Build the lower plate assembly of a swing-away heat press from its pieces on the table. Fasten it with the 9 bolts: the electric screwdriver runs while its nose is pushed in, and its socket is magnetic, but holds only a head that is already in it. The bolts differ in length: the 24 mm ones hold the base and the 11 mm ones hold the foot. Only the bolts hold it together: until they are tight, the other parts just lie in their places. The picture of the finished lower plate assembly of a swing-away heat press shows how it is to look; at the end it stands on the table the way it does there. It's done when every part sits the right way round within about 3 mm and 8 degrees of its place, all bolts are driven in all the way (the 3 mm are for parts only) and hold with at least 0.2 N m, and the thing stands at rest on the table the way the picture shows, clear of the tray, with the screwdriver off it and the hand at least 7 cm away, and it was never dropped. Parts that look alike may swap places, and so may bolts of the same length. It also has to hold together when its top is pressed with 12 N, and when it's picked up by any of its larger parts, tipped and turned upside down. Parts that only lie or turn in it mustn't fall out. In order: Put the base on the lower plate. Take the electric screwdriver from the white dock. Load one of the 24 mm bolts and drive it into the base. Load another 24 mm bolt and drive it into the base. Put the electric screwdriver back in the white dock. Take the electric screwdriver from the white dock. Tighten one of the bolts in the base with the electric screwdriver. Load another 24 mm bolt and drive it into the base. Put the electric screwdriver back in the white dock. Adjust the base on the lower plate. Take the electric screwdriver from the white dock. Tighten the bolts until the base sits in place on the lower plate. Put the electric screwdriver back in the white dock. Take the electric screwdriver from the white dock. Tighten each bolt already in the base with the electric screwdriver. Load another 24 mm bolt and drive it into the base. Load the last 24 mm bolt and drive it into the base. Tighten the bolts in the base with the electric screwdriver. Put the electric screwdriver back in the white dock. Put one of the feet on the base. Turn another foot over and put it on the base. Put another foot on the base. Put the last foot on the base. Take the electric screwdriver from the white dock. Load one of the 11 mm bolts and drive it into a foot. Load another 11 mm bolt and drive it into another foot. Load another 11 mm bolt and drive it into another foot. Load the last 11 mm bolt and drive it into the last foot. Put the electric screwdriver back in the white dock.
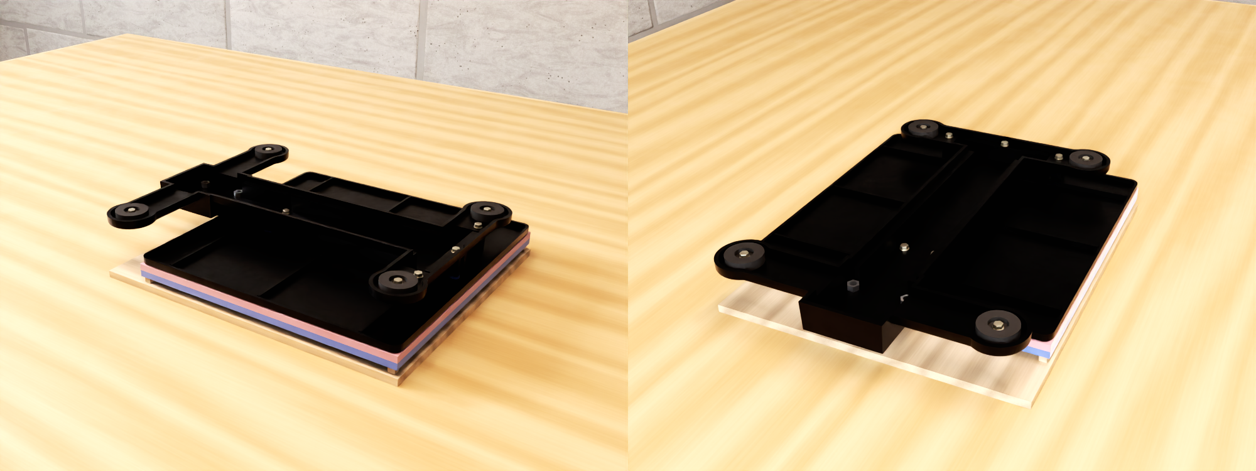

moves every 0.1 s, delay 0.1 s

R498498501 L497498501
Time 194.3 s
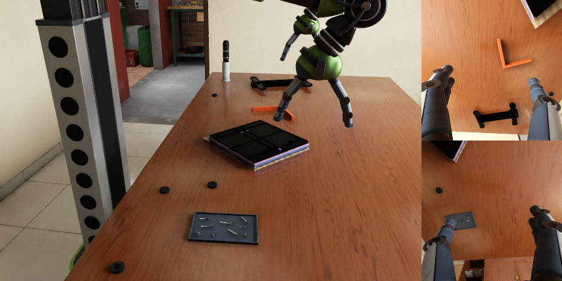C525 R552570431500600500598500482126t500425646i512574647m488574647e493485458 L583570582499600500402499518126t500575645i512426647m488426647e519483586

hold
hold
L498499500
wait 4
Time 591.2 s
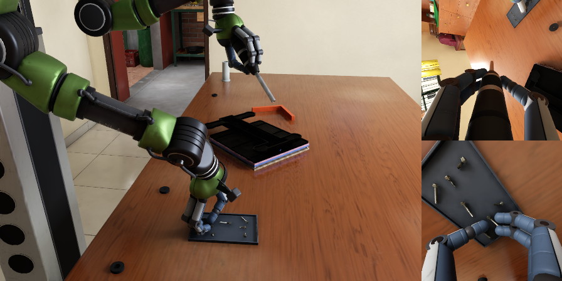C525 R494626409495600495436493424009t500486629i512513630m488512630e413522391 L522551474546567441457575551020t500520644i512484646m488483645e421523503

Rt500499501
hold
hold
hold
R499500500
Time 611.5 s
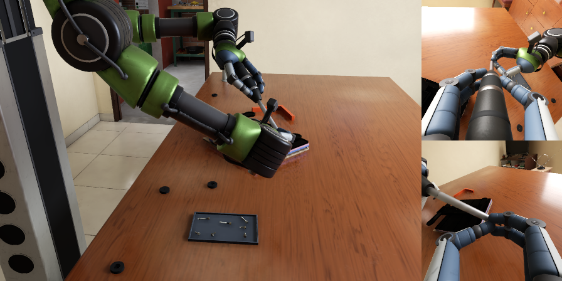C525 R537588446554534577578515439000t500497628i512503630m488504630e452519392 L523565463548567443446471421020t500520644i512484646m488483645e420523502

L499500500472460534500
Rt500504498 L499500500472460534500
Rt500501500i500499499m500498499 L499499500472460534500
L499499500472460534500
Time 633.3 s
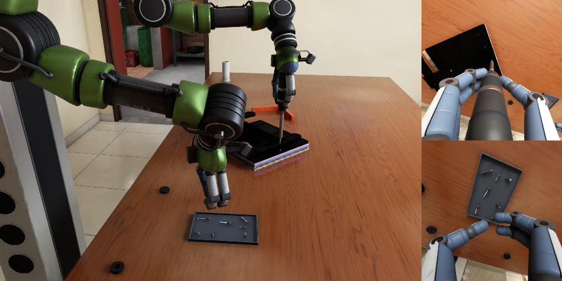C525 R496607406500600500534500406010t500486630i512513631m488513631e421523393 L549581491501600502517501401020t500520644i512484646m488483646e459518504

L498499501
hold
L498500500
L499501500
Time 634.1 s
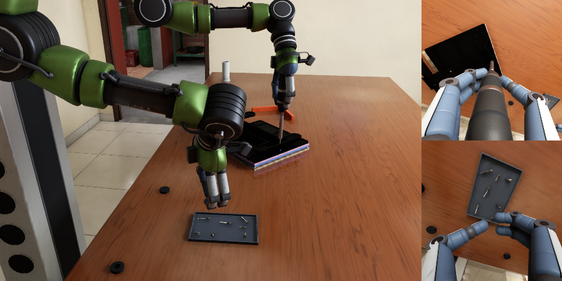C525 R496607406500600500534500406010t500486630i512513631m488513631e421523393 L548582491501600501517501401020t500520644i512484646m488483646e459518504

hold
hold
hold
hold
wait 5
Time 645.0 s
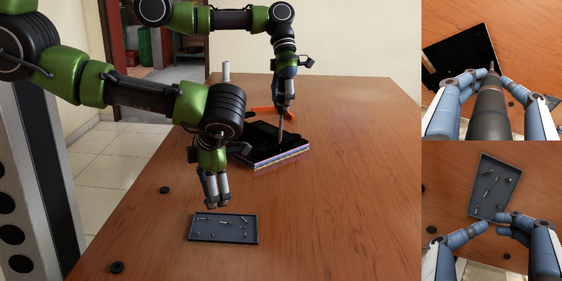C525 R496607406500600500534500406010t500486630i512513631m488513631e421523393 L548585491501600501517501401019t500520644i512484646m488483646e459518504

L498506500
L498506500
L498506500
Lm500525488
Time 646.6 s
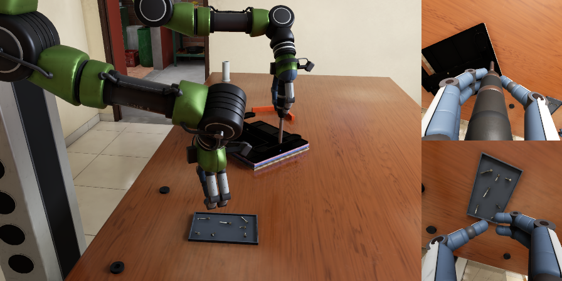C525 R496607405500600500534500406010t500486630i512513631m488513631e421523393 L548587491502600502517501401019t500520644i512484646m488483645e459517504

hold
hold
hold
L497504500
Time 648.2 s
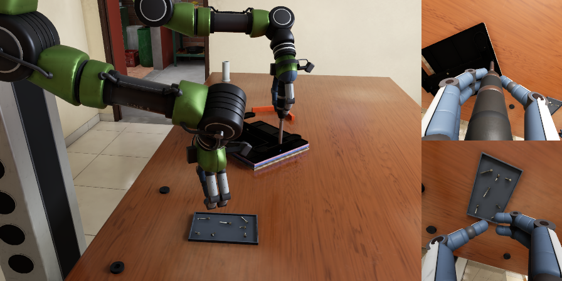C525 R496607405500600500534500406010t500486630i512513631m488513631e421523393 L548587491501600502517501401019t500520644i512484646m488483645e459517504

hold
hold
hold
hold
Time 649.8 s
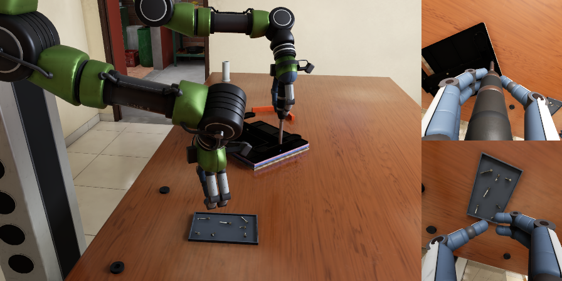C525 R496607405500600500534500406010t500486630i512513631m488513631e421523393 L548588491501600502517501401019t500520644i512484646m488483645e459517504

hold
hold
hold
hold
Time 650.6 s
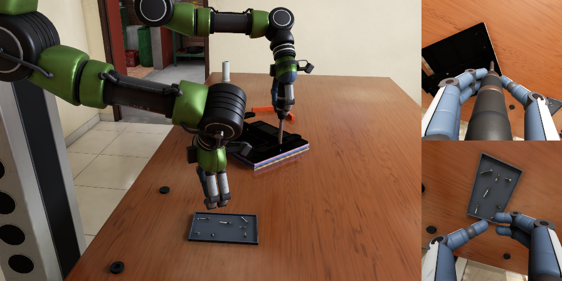C525 R496607405500600500534500406010t500486630i512513631m488513631e421523393 L548588491502600502517501401019t500520644i512484646m488483645e459517504

hold
hold
hold
hold
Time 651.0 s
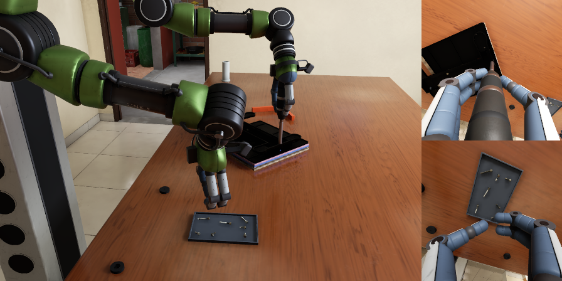C525 R496607405500600500534500406010t500486630i512513631m488513631e421523393 L548588491502600502517501401019t500520644i512484646m488483645e459517504

hold
hold
hold
hold
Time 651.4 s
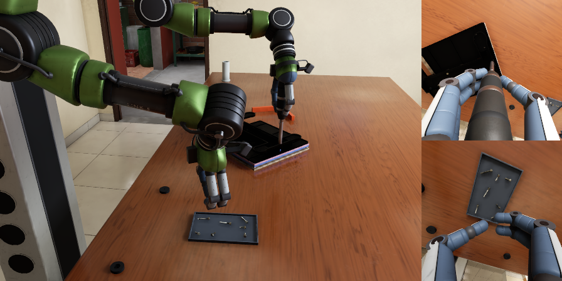C525 R496607405500600500534500406010t500486630i512513631m488513631e421523393 L548588491502600502517501401020t500520644i512484646m488483645e459517504

L498504500
hold
hold
hold
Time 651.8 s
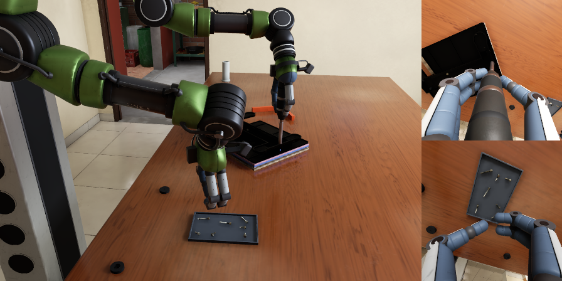C525 R496607405500600500534500406010t500486630i512513631m488513631e421523393 L548588491501600502517501401020t500520644i512484646m488483645e460517504

hold
hold
L497503499
hold
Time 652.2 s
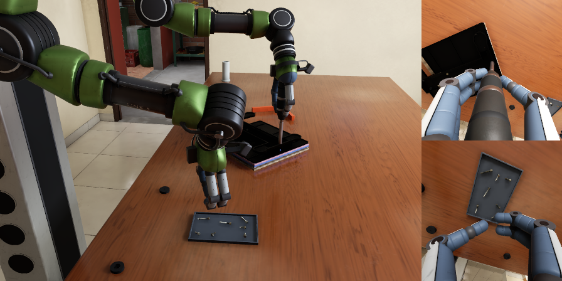C525 R496607405500600500534500406010t500486630i512513631m488513631e421523393 L548588491501600502517501401020t500520644i512484646m488483645e460517504

hold
hold
hold
hold
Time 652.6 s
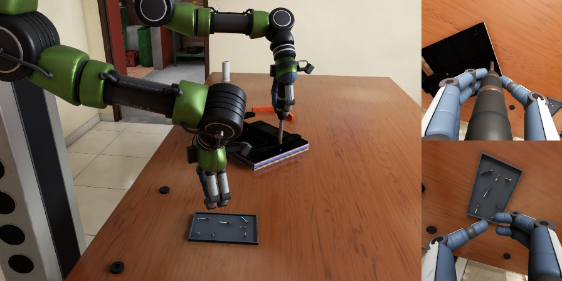C525 R496607406500600500534500406010t500486630i512513631m488513631e421523393 L548588491502600502517502401020t500520644i512484646m488483645e459517504

hold
hold
hold
hold
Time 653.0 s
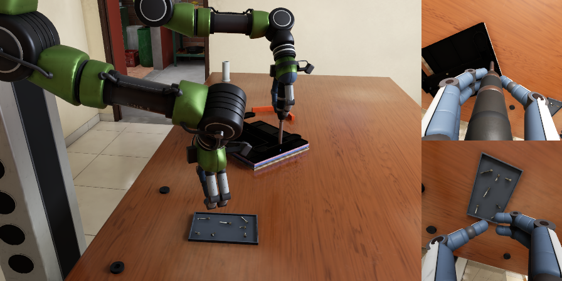C525 R496607406500600500534500406010t500486630i512513631m488513631e421523393 L548588491502600502517502401020t500520644i512484646m488483645e459517504

hold
hold
L498502500
L498500500
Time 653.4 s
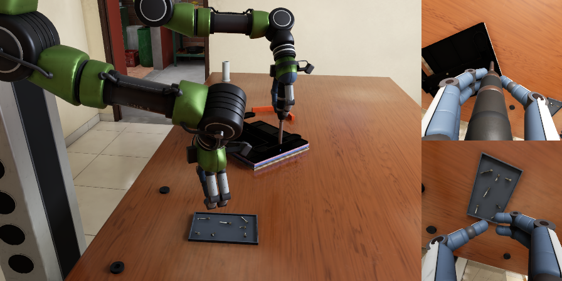C525 R496607405500600500534500406010t500486630i512513631m488513631e421523393 L548588491502600502517502401020t500520644i512484646m488483645e459517504

L498495500
L498489500
L498482499
L499474499
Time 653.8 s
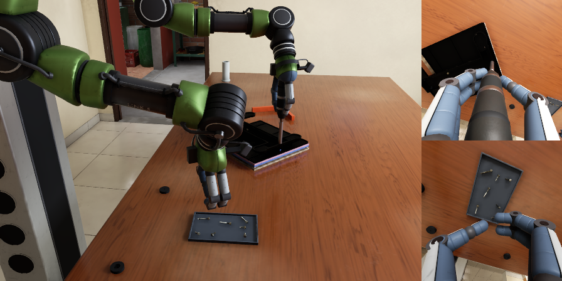C525 R496607406500600500534500406010t500486630i512513631m488513631e421523393 L548586491501600502517502401020t500520644i512484646m488483645e459518504

L499473500i500521490
L499478500
hold
hold
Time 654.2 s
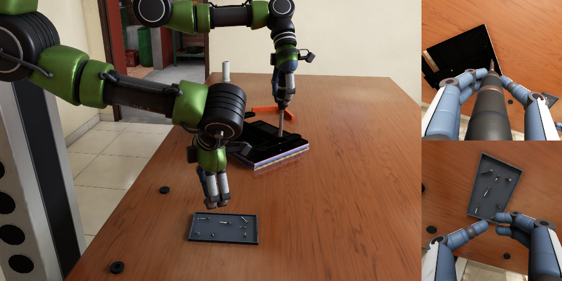C525 R496607405500600500534500406010t500486630i512513631m488513631e420523393 L548579491501600502517501401020t500520644i512484646m488483645e458518504

hold
hold
hold
L498498500
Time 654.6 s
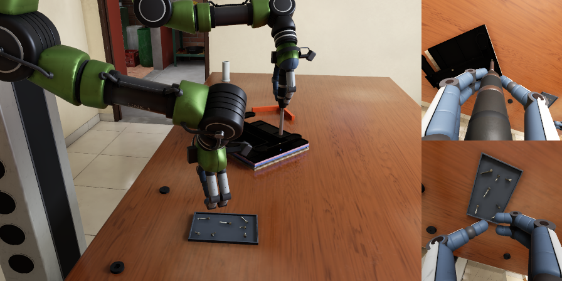C525 R496607406500600500534500406010t500486630i512513631m488513631e421523393 L549579491501600501517501401020t500520644i512484646m488483645e458518504

L498498500
hold
hold
hold
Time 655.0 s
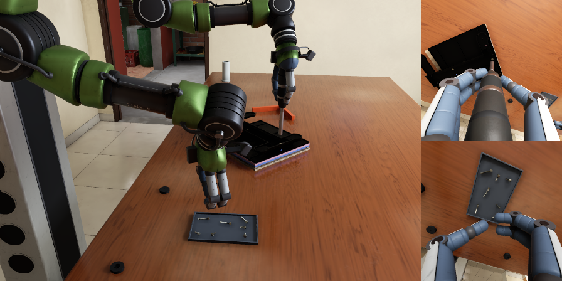C525 R496607406500600500534500406010t500486630i512513631m488513631e420523393 L548579491501600501517501401020t500520644i512484646m488483645e458518504

hold
hold
hold
hold
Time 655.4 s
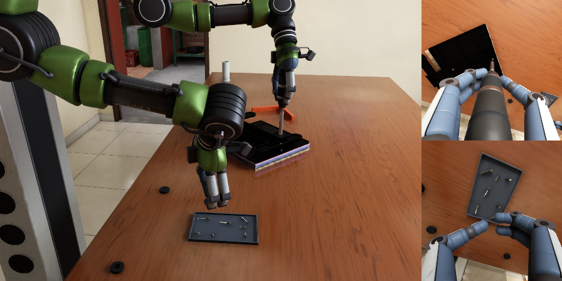C525 R496607406500600500534500406010t500486630i512513631m488513631e421523393 L548579491501600501517501401020t500520644i512484646m488483645e458518504

hold
hold
hold
hold
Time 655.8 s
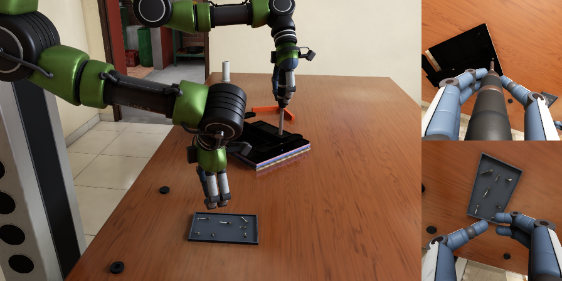C525 R496607406500600500534500406010t500486630i512513631m488513631e421523393 L548579491501600501517501401020t500520644i512484646m488483645e458518504

hold
hold
hold
hold
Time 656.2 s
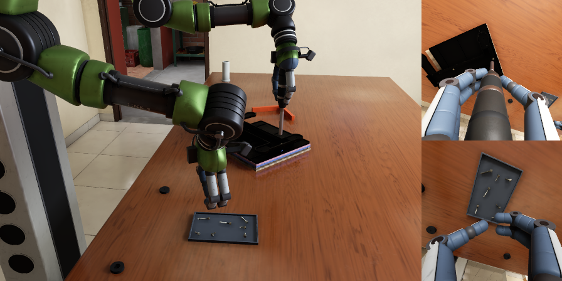C525 R496607406500600500534500406010t500486630i512513631m488513631e421523393 L548579491501600501517501401020t500520644i512484646m488483645e458518504

hold
hold
hold
hold
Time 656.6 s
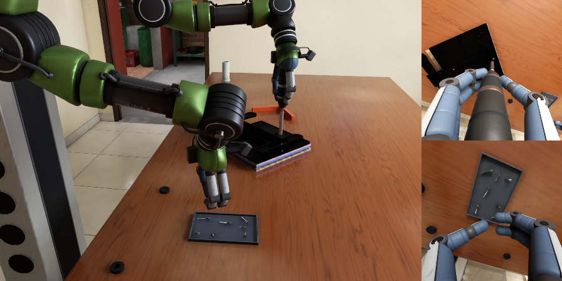C525 R496607406500600500534500406010t500486630i512513631m488513631e421523393 L548579491501600501517501401020t500520644i512484646m488483645e458518504

hold
hold
hold
hold
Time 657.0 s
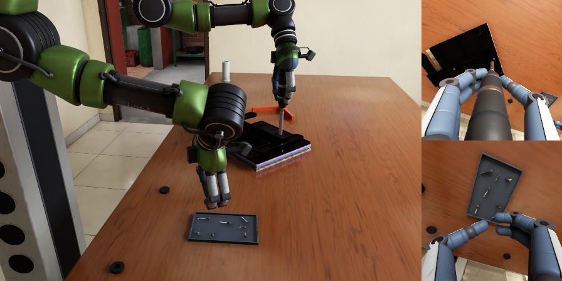C525 R496607406500600500534500406010t500486630i512513631m488513631e421523393 L548579491501600501517501401020t500520644i512484646m488483645e458518504

hold
hold
hold
hold
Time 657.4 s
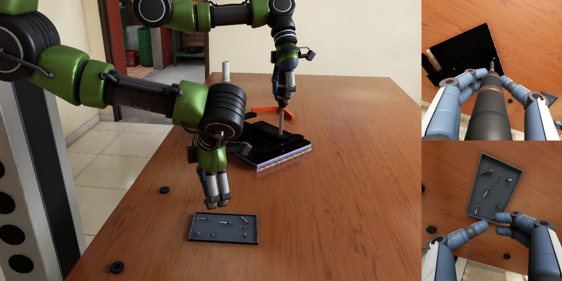C525 R496607406500600500534500406010t500486630i512513631m488513631e421523393 L548579491501600501517501401020t500520644i512484646m488483645e458518504

hold
hold
hold
hold
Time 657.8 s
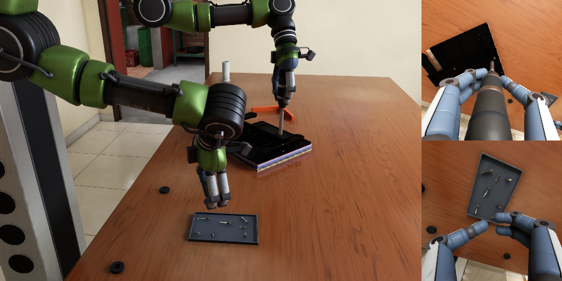C525 R496607406500600500534500406010t500486630i512513631m488513631e421523393 L548579491501600501517501401020t500520644i512484646m488483645e458518504

hold
hold
hold
hold
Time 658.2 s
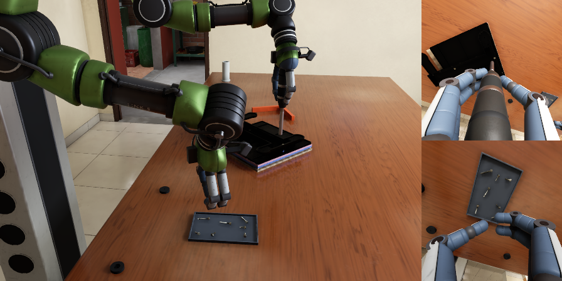C525 R496607406500600500534500406010t500486630i512513631m488513631e421523393 L548579491501600501517501401020t500520644i512484646m488483645e458518504

hold
hold
hold
hold
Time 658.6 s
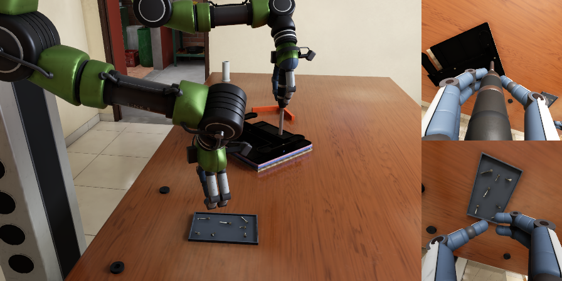C525 R496607406500600500534500406010t500486630i512513631m488513631e421523393 L548579491501600501517501401020t500520644i512484646m488483645e458518504

hold
hold
hold
hold
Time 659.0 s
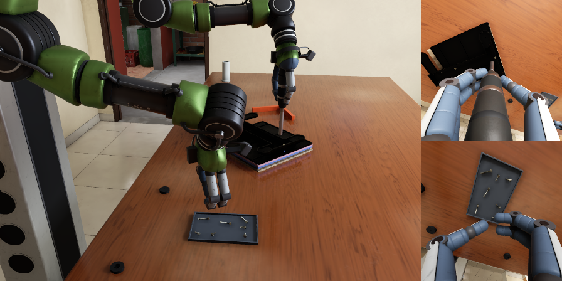C525 R496607406500600500534500406010t500486630i512513631m488513631e421523393 L548579491501600501517501401020t500520644i512484646m488483645e458518504

hold
hold
hold
hold
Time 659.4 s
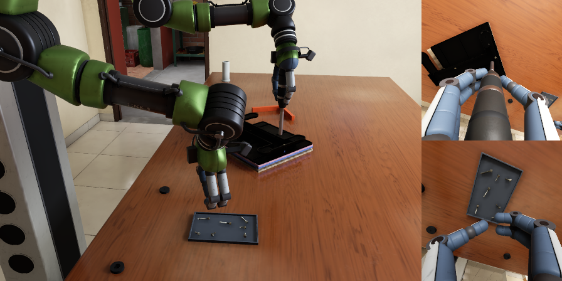C525 R496607406500600500534500406010t500486630i512513631m488513631e421523393 L548579491501600501517501401020t500520644i512484646m488483645e458518504

hold
hold
hold
hold
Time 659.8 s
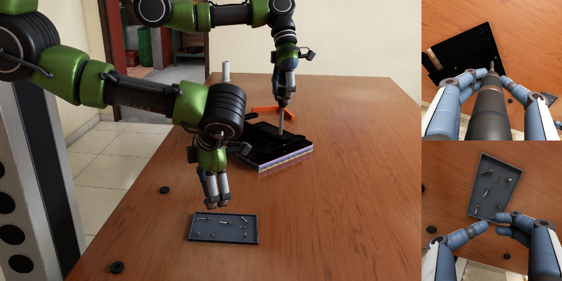C525 R496607406500600500534500406010t500486630i512513631m488513631e421523393 L548579491501600501517501401020t500520644i512484646m488483645e458518504

hold
hold
hold
hold
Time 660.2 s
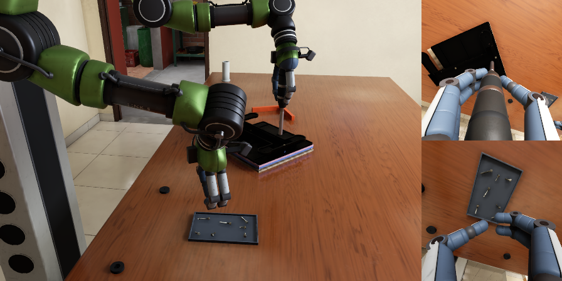C525 R496607406500600500534500406010t500486630i512513631m488513631e421523393 L548579491501600501517501401020t500520644i512484646m488483645e458518504

Lm500525489
hold
hold
hold
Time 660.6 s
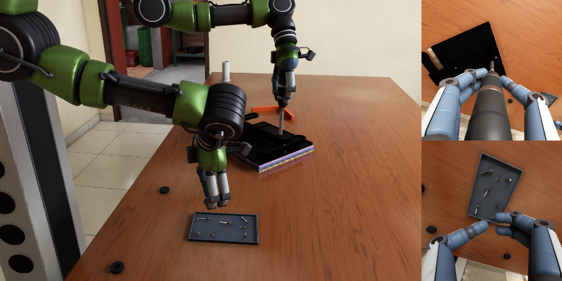C525 R496607406500600500534500406010t500486630i512513631m488513631e421523393 L548579491501600501517501401020t500520644i512484646m488483646e458518504

hold
hold
hold
hold
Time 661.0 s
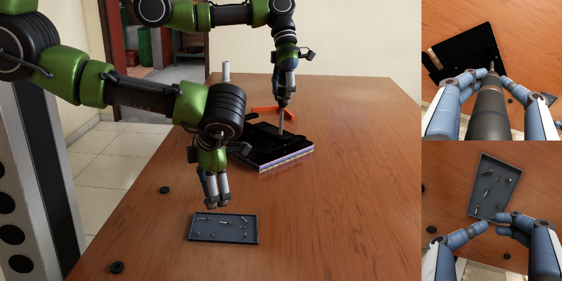C525 R496607406500600500534500406010t500486630i512513631m488513631e421523393 L548579491501600501517501401020t500520644i512484646m488483646e458518504

hold
hold
hold
hold
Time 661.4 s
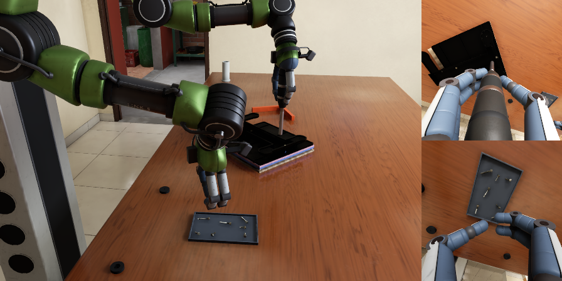C525 R496607406500600500534500406010t500486630i512513631m488513631e421523393 L548579491501600501517501401020t500520644i512484646m488483646e458518504

hold
hold
hold
hold
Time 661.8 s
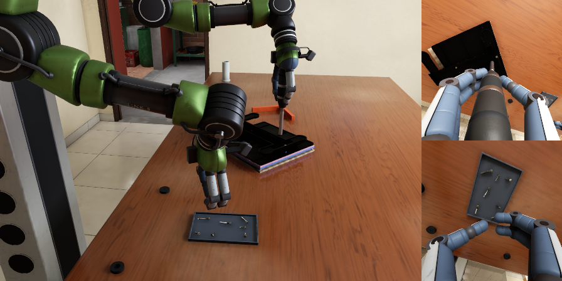C525 R496607406500600500534500406010t500486630i512513631m488513631e421523393 L548579491501600501517501401020t500520644i512484646m488483646e458518504

hold
hold
hold
hold
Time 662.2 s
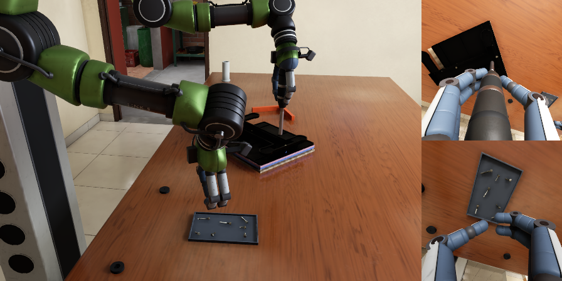C525 R496607406500600500534500406010t500486630i512513631m488513631e421523393 L548579491501600501517501401020t500520644i512484646m488483646e458518504

hold
hold
hold
hold
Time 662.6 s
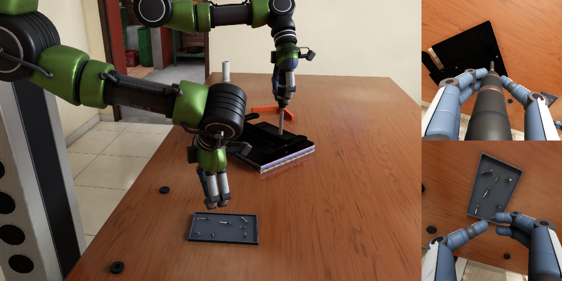C525 R496607406500600500534500406010t500486630i512513631m488513631e421523393 L548579491501600501517501401020t500520644i512484646m488483646e458518504

hold
hold
hold
hold
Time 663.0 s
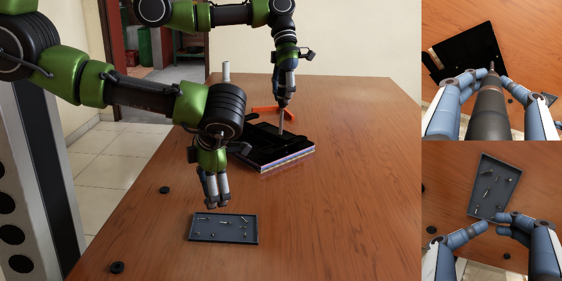C525 R496607406500600500534500406010t500486630i512513631m488513631e421523393 L548579491501600501517501401020t500520644i512484646m488483646e458518504

hold
hold
hold
hold
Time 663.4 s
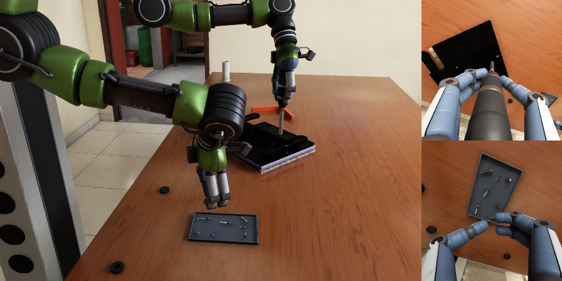C525 R496607406500600500534500406010t500486630i512513631m488513631e421523393 L548579491501600501517501401020t500520644i512484646m488483646e458518504

hold
hold
hold
hold
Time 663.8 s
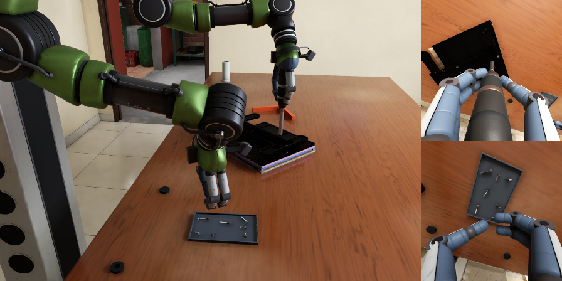C525 R496607406500600500534500406010t500486630i512513631m488513631e421523393 L548579491501600501517501401020t500520644i512484646m488483646e458518504

hold
hold
hold
hold
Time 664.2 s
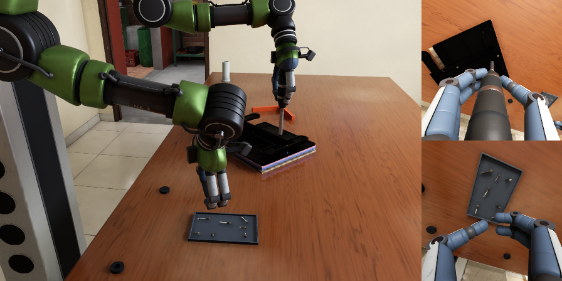C525 R496607406500600500534500406010t500486630i512513631m488513631e421523393 L548579491501600501517501401020t500520644i512484646m488483646e458518504

hold
hold
hold
hold
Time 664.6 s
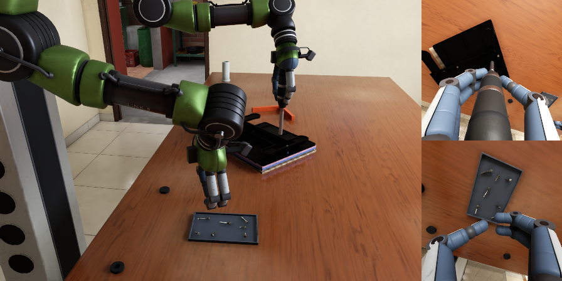C525 R496607406500600500534500406010t500486630i512513631m488513631e421523393 L548579491501600501517501401020t500520644i512484646m488483646e458518504

hold
hold
hold
hold
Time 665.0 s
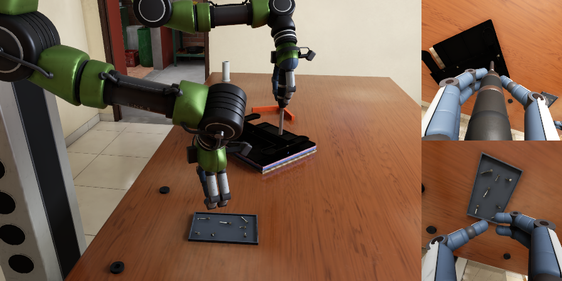C525 R496607406500600500534500406010t500486630i512513631m488513631e421523393 L548579491501600501517501401020t500520644i512484646m488483646e458518504

hold
hold
hold
hold
